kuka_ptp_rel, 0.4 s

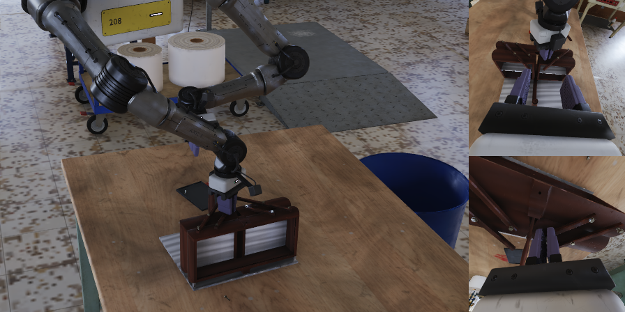R joints 72 1 -122 72 80 -54 -119, 468 36 180, 0 0 -100, 32 -95 0, 6. L joints 34 37 -108 126 -47 -83 -83, 309 81 274, 90 -25 -36, -27 -96 0, 54. Torso joints 583. Base. Camera 1778 -905 1174, -71 52 -46, 58 81 2

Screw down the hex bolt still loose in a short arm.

R: PTP_REL {A1 -1.01, A2 0.86, A3 2.41, A4 0.46, A5 -2.21, A6 -1.90, A7 51.27}
R: GRIP(0.0)
L: PTP_REL {A1 0.16, A2 0.12, A3 0.07, A4 0.47, A5 0.18, A6 -0.16, A7 -0.30}
SET_torso({t1 -2.6})
